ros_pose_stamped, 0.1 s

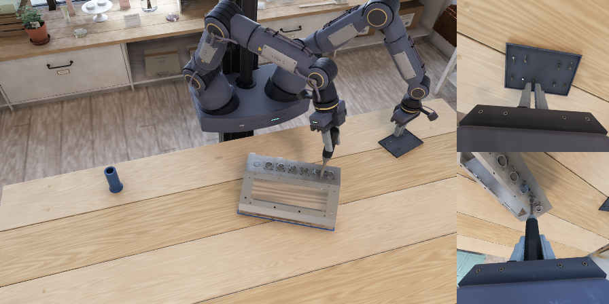R 548 82 272, 33 18 -93, -50 87 0, 28. L 365 504 27, 0 0 -100, 34 -94 0, 7. Base. Camera 1204 -411 1092, -64 17 -75, 27 96 -1
right_pose: {position: {x: 0.5482, y: 0.0824, z: 0.2717}, orientation: {x: -0.255, y: 0.948, z: 0.047, w: 0.185}}
right_gripper: {position: 0.0279}
left_pose: {position: {x: 0.3649, y: 0.5039, z: 0.0266}, orientation: {x: -0.985, y: -0.172, z: -0.001, w: 0.001}}
left_gripper: {position: 0.0073}
base: {forward: 0.0000, left: 0.0000, turn_left: 0.000}

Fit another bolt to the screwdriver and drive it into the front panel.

right_pose: {position: {x: 0.5482, y: 0.0828, z: 0.2720}, orientation: {x: -0.255, y: 0.948, z: 0.047, w: 0.185}}
right_gripper: {position: 0.0000}
left_pose: {position: {x: 0.3654, y: 0.5038, z: 0.0225}, orientation: {x: -0.985, y: -0.174, z: -0.001, w: 0.001}}
left_gripper: {position: 0.0086}
base: {forward: 0.0000, left: 0.0001, turn_left: 0.000}
